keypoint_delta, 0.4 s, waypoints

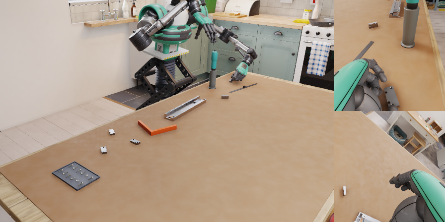R 205 320 1661, 0 100 0, 75 0 -67, 96, tips 15 -12 123, 21 106 124, 4 106 125, -13 107 122, -28 104 102. L 427 644 1961, -53 84 12, 22 0 98, 29, tips 16 -16 107, 16 -77 107, 6 -43 75, -10 -40 66, -21 -39 60. Base. Camera 658, 0 41 91, 100 -1 0

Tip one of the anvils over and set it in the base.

L501510501500500497501500506t500500500i500500500m500500500r501500500l501500500 B500500500
